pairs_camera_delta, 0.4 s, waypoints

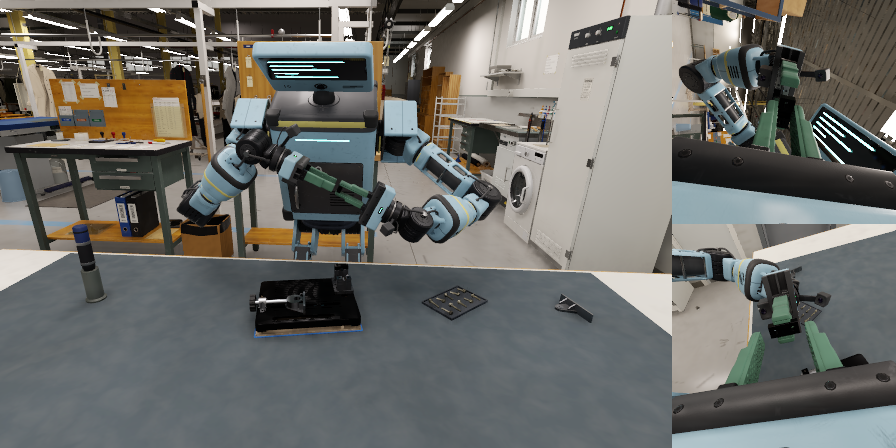R -15 -101 918, 90 43 8, -8 33 -94, 48. L 16 -87 921, -90 -43 -8, 43 -84 -33, 16. Base. Camera 1271, 1 -94 -33

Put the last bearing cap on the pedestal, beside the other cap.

R: position x=+15 y=+7 z=+2 rotation rx=-0.1 ry=+0.1 rz=+0.0 | L: position x=+0 y=+0 z=+0 grip=-16 | base forward=+0 left=+0 turn_left=+0.0
